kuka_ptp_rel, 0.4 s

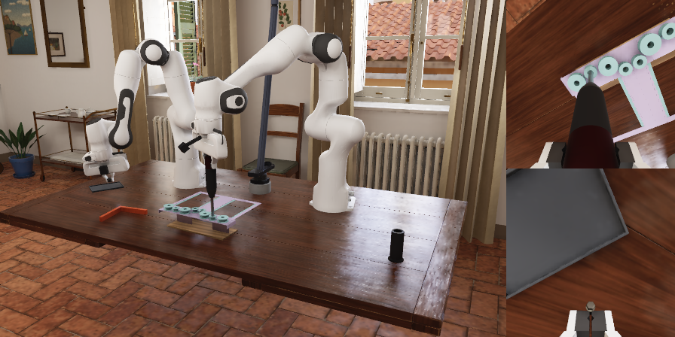R joints -30 10 -15 157 -5 23 -69, 306 -624 62, -16 5 -99, -47 87 12, 2. L joints 16 4 15 123 -1 53 -1, 534 85 272, 0 1 -100, -54 -84 0, 37. Camera 1797 916 669, -85 -45 -27, -46 89 -1

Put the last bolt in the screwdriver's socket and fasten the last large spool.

R: PTP_REL {A1 9.48, A2 -1.06, A3 5.34, A4 -3.48, A5 1.80, A6 14.02, A7 19.70}
R: GRIP(0.0)
L: GRIP(27.4)
